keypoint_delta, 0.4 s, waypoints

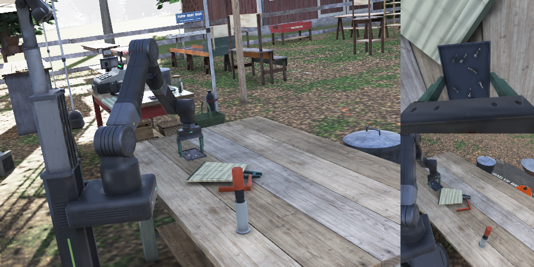R -118 660 2027, 0 100 0, -94 0 -35, 96. Base. Camera 740, -3 27 96, 99 11 0

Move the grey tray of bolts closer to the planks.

R413524504501499471499500528 B500500500
